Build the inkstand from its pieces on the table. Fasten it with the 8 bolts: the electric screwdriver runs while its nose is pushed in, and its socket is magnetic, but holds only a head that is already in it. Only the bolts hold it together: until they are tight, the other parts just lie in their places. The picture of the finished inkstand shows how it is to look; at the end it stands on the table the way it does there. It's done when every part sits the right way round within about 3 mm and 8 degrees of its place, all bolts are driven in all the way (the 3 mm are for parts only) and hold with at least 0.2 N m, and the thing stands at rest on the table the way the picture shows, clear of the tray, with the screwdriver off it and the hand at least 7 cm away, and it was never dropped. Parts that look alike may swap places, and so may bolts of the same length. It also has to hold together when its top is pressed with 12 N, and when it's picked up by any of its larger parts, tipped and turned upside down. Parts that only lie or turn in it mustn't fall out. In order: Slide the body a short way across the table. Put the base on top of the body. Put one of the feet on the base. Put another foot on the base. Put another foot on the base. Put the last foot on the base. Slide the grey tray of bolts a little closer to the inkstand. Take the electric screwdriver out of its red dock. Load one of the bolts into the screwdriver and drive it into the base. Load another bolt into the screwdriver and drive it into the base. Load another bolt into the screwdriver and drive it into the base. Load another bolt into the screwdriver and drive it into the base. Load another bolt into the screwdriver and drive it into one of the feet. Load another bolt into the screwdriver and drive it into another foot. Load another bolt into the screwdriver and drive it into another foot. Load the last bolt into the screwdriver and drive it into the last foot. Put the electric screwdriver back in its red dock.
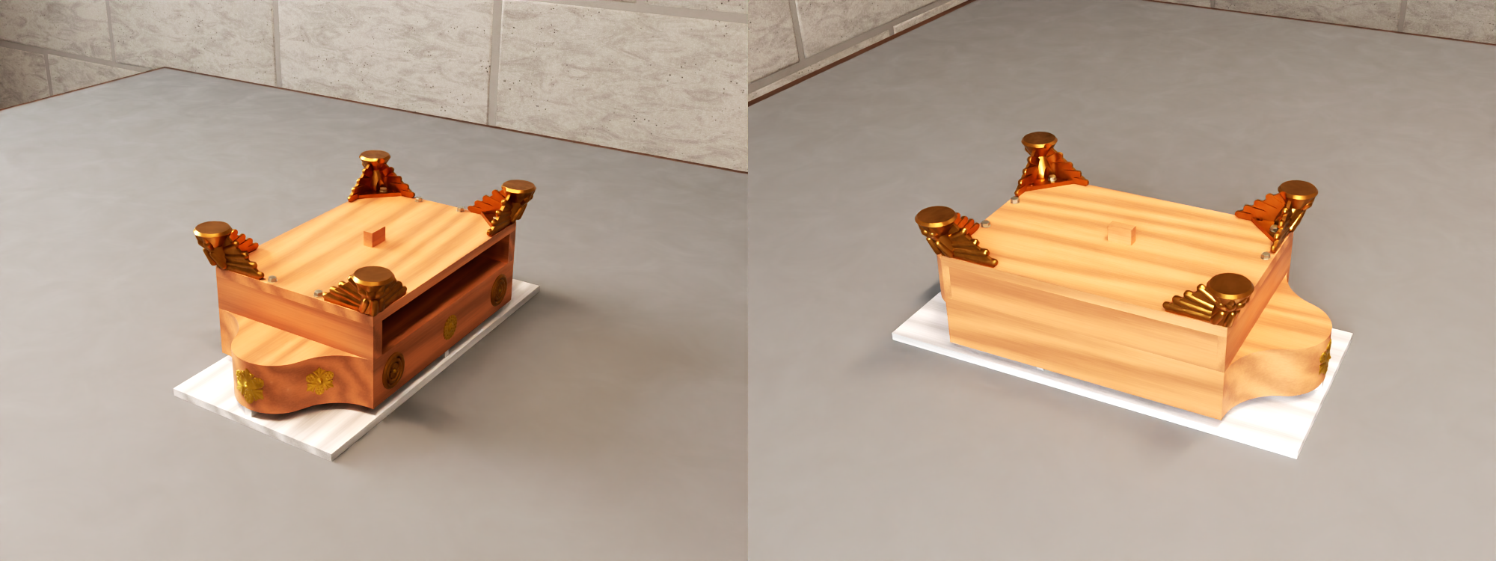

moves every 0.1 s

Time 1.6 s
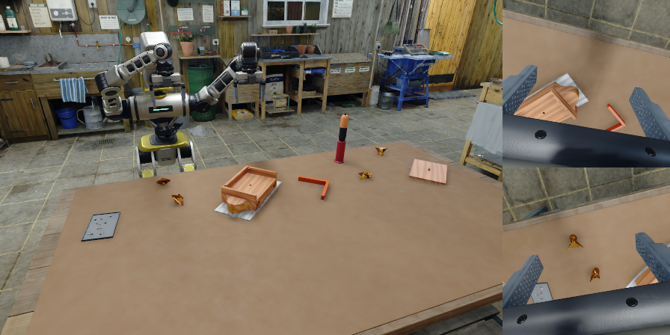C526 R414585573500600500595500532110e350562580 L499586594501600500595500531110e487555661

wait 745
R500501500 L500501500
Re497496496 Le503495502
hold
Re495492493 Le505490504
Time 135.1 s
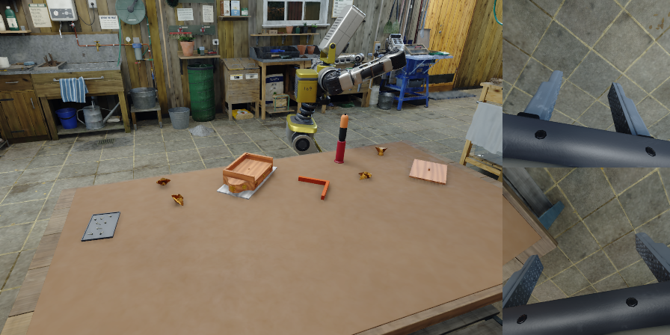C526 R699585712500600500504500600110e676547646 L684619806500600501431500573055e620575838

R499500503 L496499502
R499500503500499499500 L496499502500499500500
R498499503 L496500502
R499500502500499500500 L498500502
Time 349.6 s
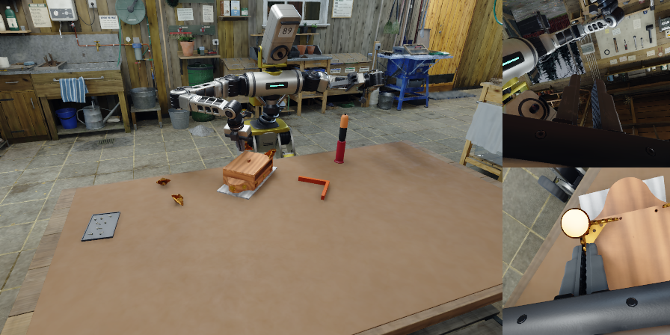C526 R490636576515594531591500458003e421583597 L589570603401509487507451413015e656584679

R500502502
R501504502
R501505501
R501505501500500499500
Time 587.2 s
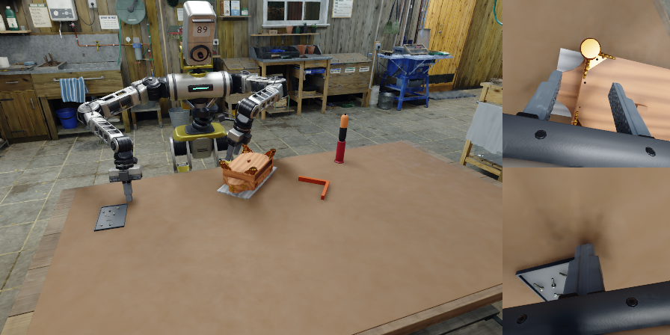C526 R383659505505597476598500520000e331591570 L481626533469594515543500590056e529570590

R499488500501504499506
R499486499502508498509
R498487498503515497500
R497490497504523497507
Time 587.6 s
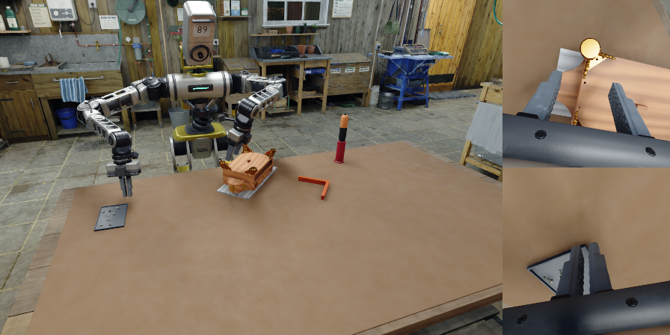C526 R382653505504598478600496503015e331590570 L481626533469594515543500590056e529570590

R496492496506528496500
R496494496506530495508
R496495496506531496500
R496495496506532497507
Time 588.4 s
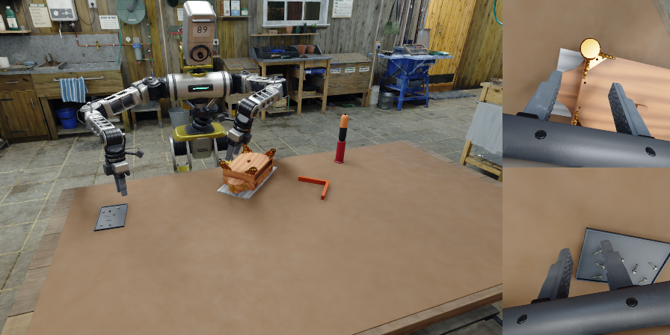C526 R379649502501600493560494420034e336590565 L481626533469594515543500590056e529570590

R497495496505529500500
R497495497504526500500
R498496498503520500500
R499498498502513500505
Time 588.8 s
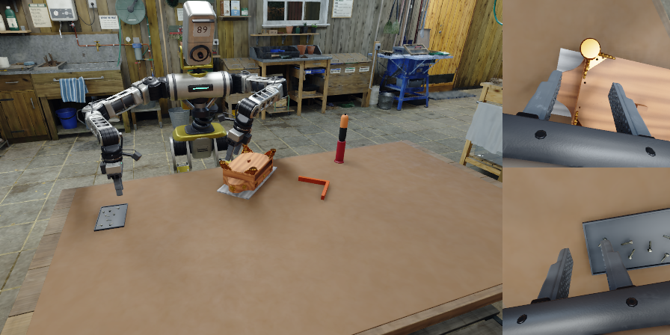C526 R378647501500600499529499404034e339590562 L481625533469594515543500590056e529570590

R499499499501506500500
R499500500500502500497
hold
hold
R500500500
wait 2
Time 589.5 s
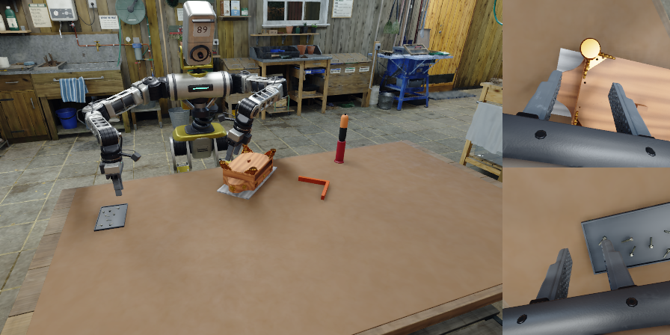C526 R377647500500600500526500403036e340590562 L481626533469594515543500590056e529570590

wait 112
R500500500500500500497
R500501500
R499503501500500500489
R499507501
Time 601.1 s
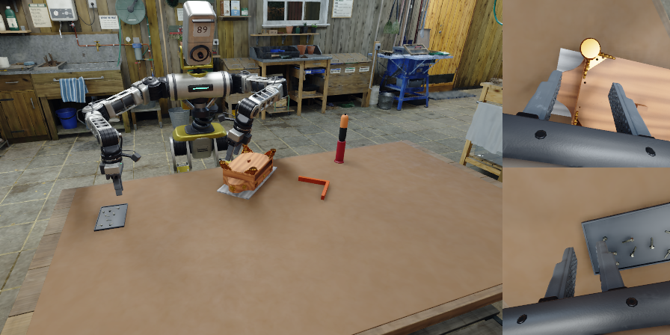C526 R377647500500600500526500403024e340591562 L481626533469594515543500590056e529570590

R499510501500500500491
R500514501
R499516501500500500496
R499516501
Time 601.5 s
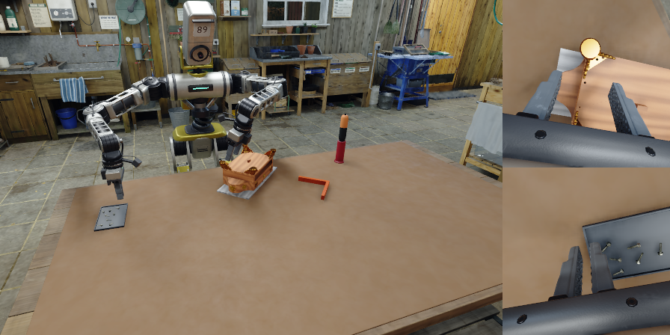C526 R377654501500600500526500403011e340593563 L481626533469594515543500590056e529570590

R500516500
R500514500
R500512501
R500509501
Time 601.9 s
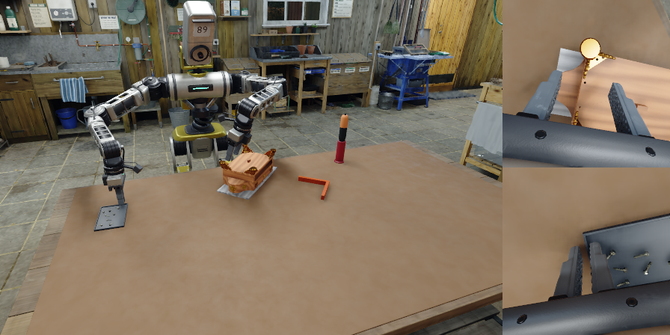C526 R377659501500600500526500403011e340595563 L481626533469594515543500590056e529570590

R501506500
hold
R500501500
hold
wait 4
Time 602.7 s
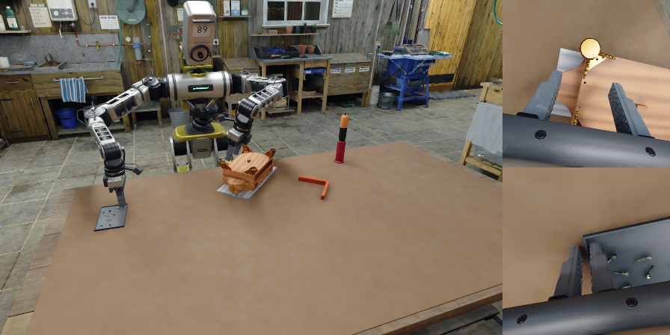C526 R377661501500600500526500403011e341595563 L481626533469594515543500590056e529570590

R500500500500500500489
hold
hold
hold
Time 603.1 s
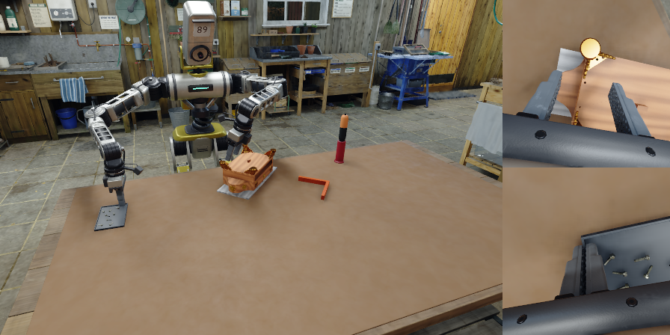C526 R377661501500600499526499403003e341595563 L481626533469594515543500590056e529570590

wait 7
R500500501
R500500503
R500500505
R500500509
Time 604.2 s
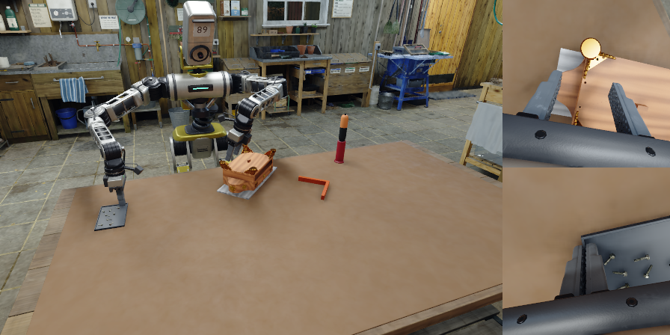C526 R377661502500600498526498403003e340595563 L481626533469594515543500590056e529570590

R500500513
R500500516
R499500520
R499501523
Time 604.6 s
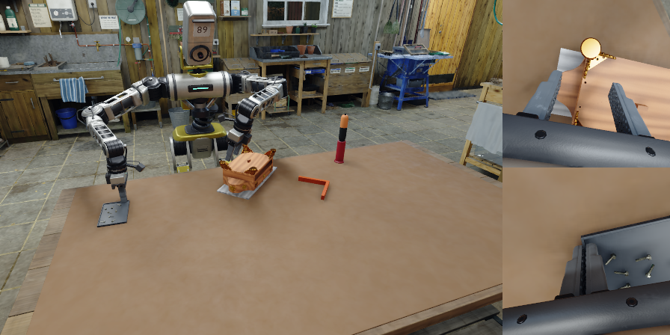C526 R377660507500600498527498404003e336595566 L481626533468594515543500590056e529570590

R498501524
R498500524
R498500521
R499500520
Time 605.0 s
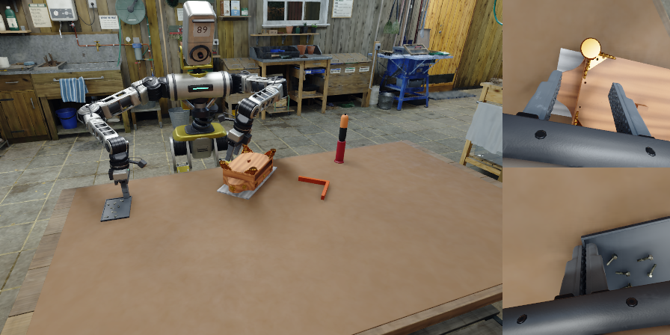C526 R376660515500600498527498404003e331594571 L481626533468594515543500590056e529570590

R500500517
R500501514
R500501511
R500501510
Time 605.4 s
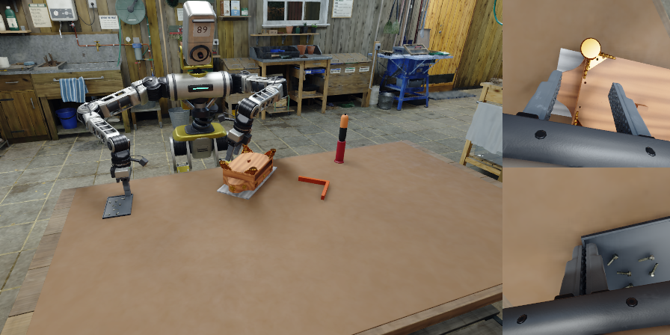C526 R376660519500600498526498404003e329593573 L481626533469594515543500590056e529570590

hold
hold
hold
hold
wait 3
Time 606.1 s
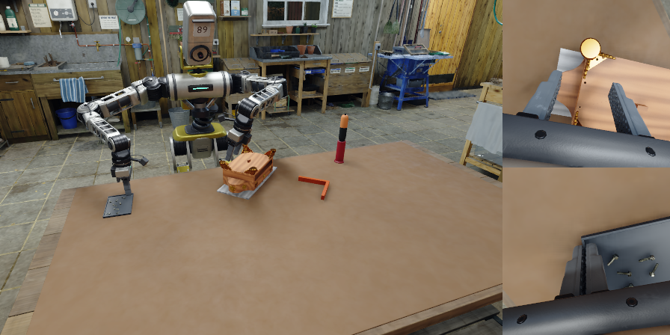C526 R376660520500600499526499404003e328593573 L481626533469594515543500590056e529570590

R500501503501500500514
R500501503501500500505
hold
hold
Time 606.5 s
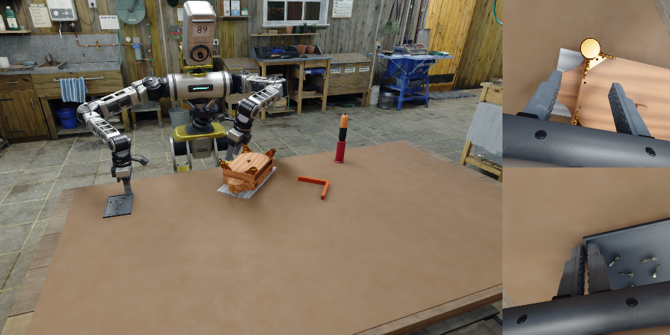C526 R376661520500600499526499404006e328593573 L481626533469594515543500590056e529570590

R500500501501500500505
R500498500
R500495500500500500514
R500488499
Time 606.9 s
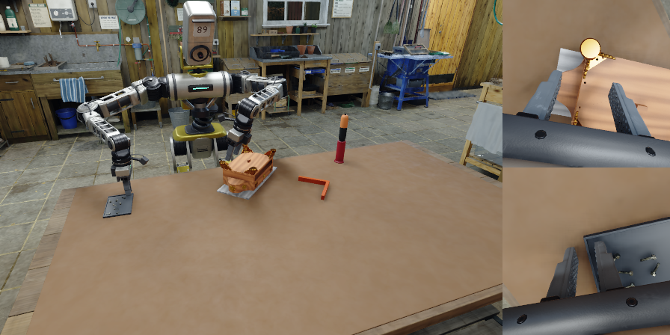C526 R376659521500600500527500404021e328592573 L481626533469594515543500590056e529570590

R500481499500501500511
R500476499
R500476501500500500503
R500480500
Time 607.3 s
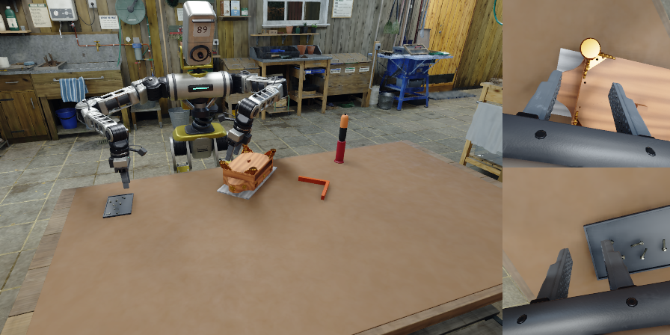C526 R376650520500600499526499403035e327590573 L481626533469594515543500590056e529570590

R500486500
R500493500
hold
hold
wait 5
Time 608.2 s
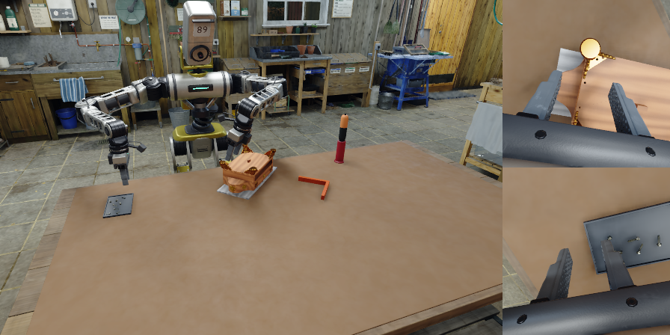C526 R376647520500600499526499403035e327589573 L481626533469594515543500590056e529570590

hold
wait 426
R500500498500503500503 L502499501500499500500
R500501496500508500500 L505496503501497499500
R499501493500516500490 L511492506502494498500
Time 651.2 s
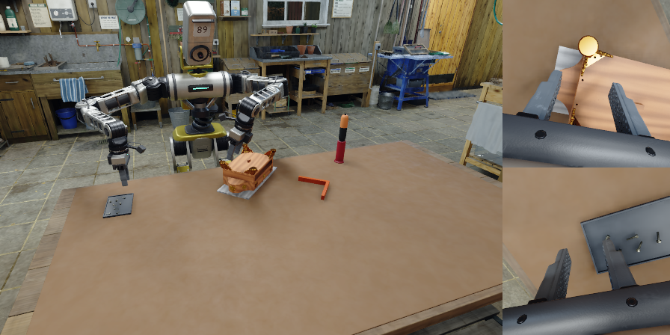C526 R376647519500600499518499402038e327589573 L482624534469594515541499591056e530570591

R498502488500526500500 L518489510502491497500
R498503484500533500489 L526485515503488497500
R498504483500537500500 L533481519504484496500
R497504483500539500494 L538479521505482495504
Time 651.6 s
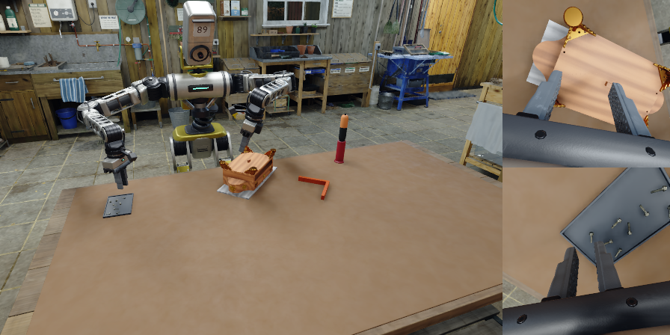C526 R375648513500600500468500405014e331591570 L494617541471595513521493598056e538565598

R497504483500540500500 L542480522505480494500
R497504484500538500500 L544482523505479494500
R497503485500536500500 L543484524504479494500
R498502487499530500500 L541485523504479494500
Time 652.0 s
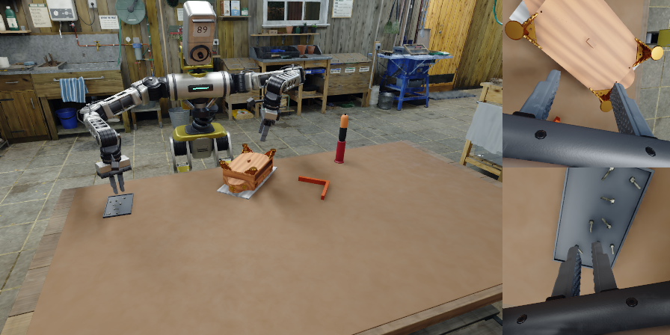C526 R374650506500600500423501436014e335593567 L513610551476597510489487598060e549561611

R499501490499521500500 L541485521504479495500
R500501494500512500503 L541485521504479495503e513492529
Re501498498 L541487523504478494500
R500500500500500501494 L542487525504478494500
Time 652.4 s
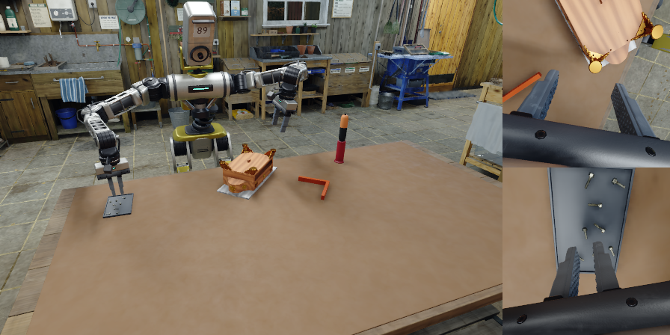C526 R374650504500600500414500449017e336593565 L530604560481598508456484589063e555558624

L544488527503478495497
R500500500500500500500 L545489527503478495500
L545490523503478495500
L545490522502477495500
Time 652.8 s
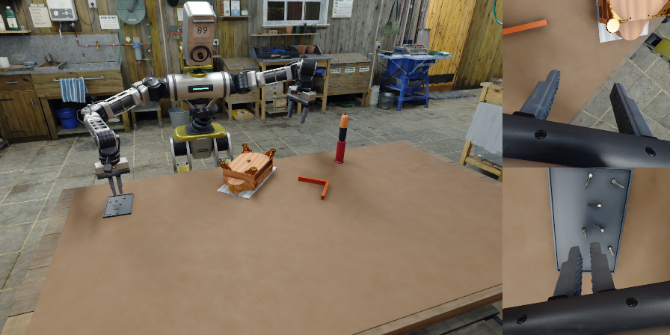C526 R374650504500600500414500449011e336593565 L550599571485599506429485568060e560559637

R500501500 L545491524502477495500
L545491525502477495500
L545491523502477495504e502500518
L545492521501477495500
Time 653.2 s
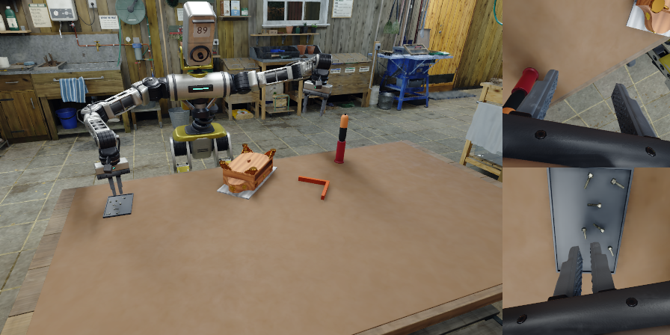C526 R374650504500600500414500449011e336593565 L569595581490599504409489539064e562560646

L544494521501477495500
L544498521500477496500
L544500522500477496500
L544502523500478496500
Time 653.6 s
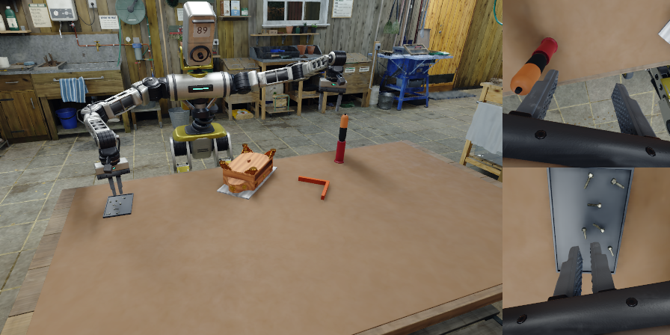C526 R374650504500600500414500449011e336593565 L589594591495600502400495505064e562562651

L543503523500478496503
L539505521500480496500
L532505517500483497495
L524504512500488497500
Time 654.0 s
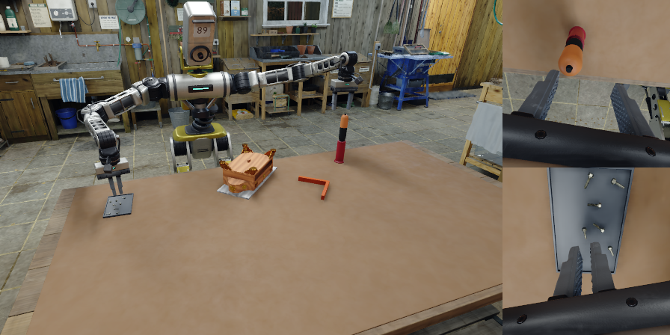C526 R374650504500600500414500449011e336593565 L604596599499600501403499477062e563563653

L517503508500492498500
L510503505500495499500
L504502502500498499500
hold
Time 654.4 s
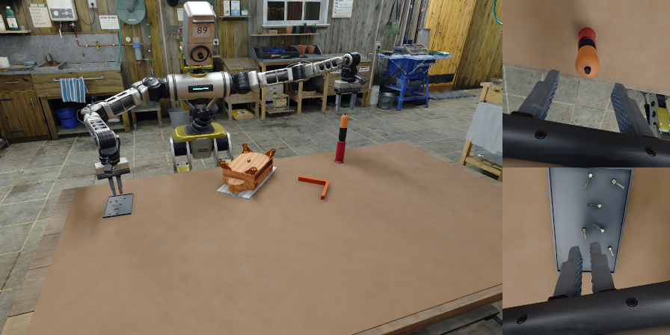C526 R374650504500600500414500449011e336593565 L608597601500600500404500471062e563564653

hold
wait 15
L500501499
L501504498
L502509497500500500503
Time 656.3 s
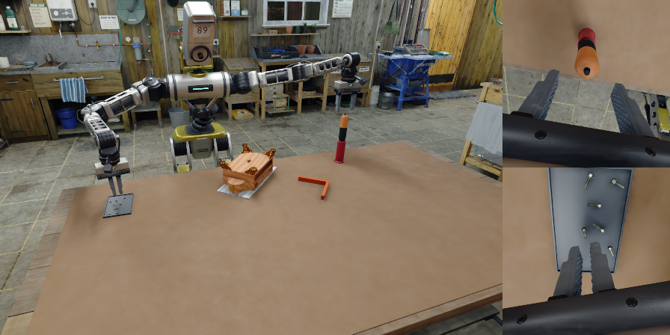C526 R374650504500600500414500449011e336593565 L608598600500600500404500472062e563564653

L502515496
L502522496500500500493
L502529496
L501532497500500500489
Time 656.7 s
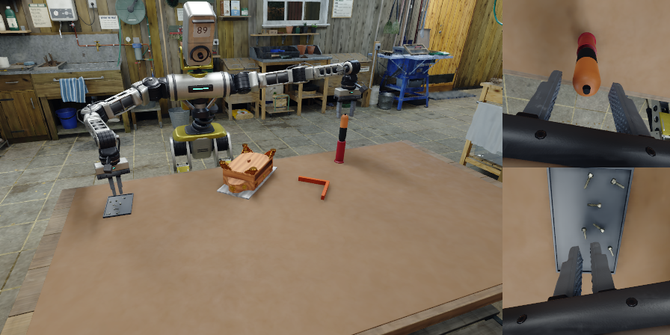C526 R374650504500600500414500449011e336593565 L608605599500600501404500472056e563566652

L502531498e501505504
Re499500500 L502526500499500500496
L500520501e500504504
L499515501
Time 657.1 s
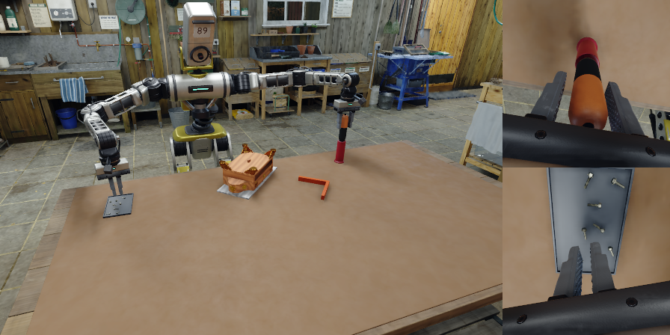C526 R374651504500600500414500449011e336593565 L609619599500600500404500472047e563570654

L499506500
L499505502
L500502500
L500500499500500500503
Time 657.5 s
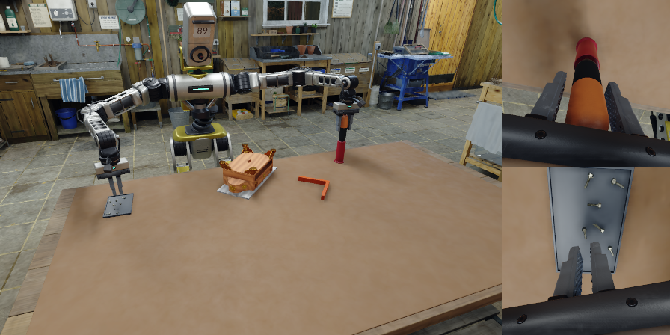C526 R374650504500600500414500449011e336593565 L609621599500600500404500472047e563569655

hold
L500500500500500500494
hold
hold
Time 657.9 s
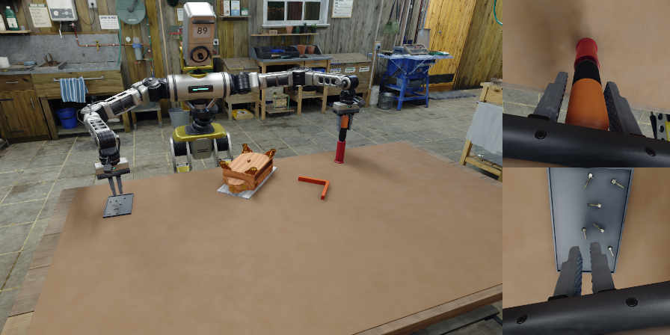C526 R374650504500600500414500449011e336593565 L609621599500600500404500472044e563569655

hold
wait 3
L500500500500500500460
L500500500500500500460
L500500500500500500467
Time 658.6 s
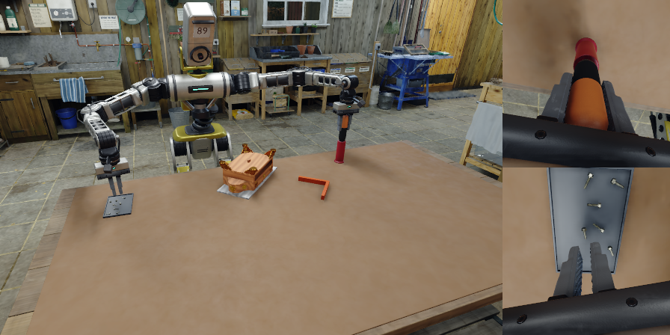C526 R374650504500600500414500449011e336593565 L609621599500600500404500472033e563569655

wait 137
R500500500500500500503
R500503500500501500503 L500498500
R500507499500502500503 L500495500
R501513500500504500494 L500487501
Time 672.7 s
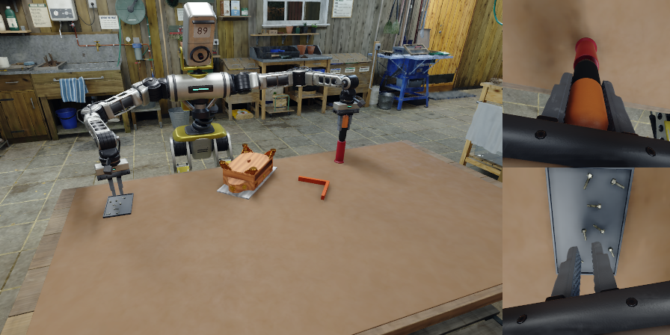C526 R374652503500600500413500450014e336593565 L609620599500600500404500472033e563569655

R501518501500505500500 L500477501
R501519501500504500500 L499467500
R500516500499503500500 L498460499
R500511500 L499456499
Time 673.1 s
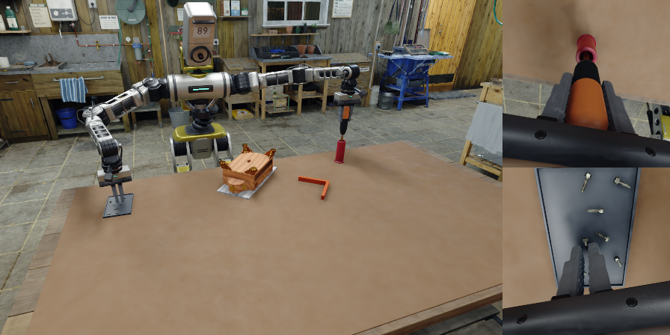C526 R374659504500600500410500455007e337596565 L608607599500600500404500472033e563566653

R499506501 L499455498
R500503500 L493460496
R500501500500500500493 L484467494
L473476491
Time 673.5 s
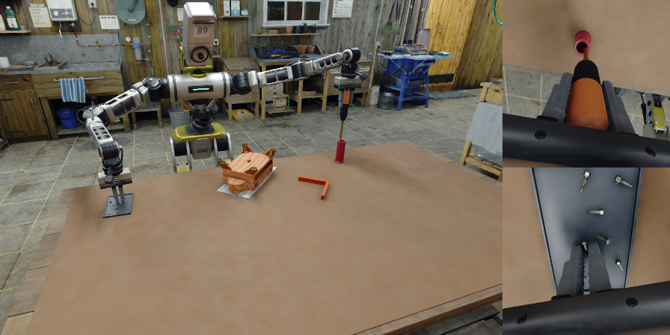C526 R374661504500600499410500456004e337596565 L605591597500600500404500472033e562560650

L464485488
L458493487
L454497486e500501508
L452498486
